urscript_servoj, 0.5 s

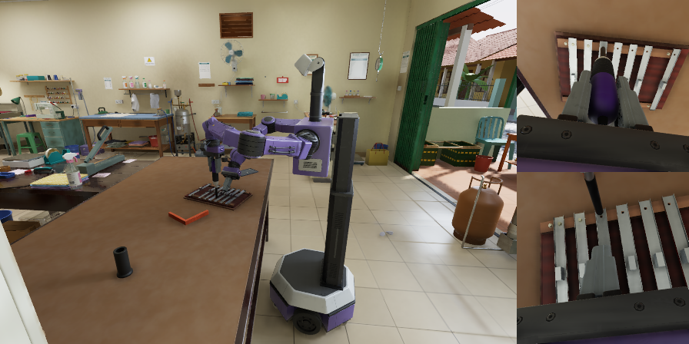R joints 95 4 64 83 104 24 -20, 481 197 58, 10 70 -71, 99 -14 0, 0. L joints 110 61 78 105 -43 -112 -24, 493 274 192, 0 -1 -100, 97 -24 1, 30. Torso joints 676. Base. Camera -65 1325 581, 29 -90 -33, -95 -30 0
servoj([1.6561, 0.0667, 1.1124, 1.4545, 1.8088, 0.4138, -0.3491]) # right
rq_move(255) # right
servoj([1.9143, 1.0574, 1.3565, 1.8291, -0.7441, -1.9561, -0.4148]) # left
rq_move(173) # left
set_torso([0.676])
set_base([0.000, 0.000, 0.0000])

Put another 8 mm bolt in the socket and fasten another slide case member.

servoj([1.6543, 0.0676, 1.1094, 1.4559, 1.8056, 0.4089, -0.3465]) # right
rq_move(254) # right
servoj([1.9040, 1.0604, 1.3523, 1.8340, -0.7613, -1.9401, -0.4210]) # left
rq_move(255) # left
set_base([0.000, 0.000, -0.0001])
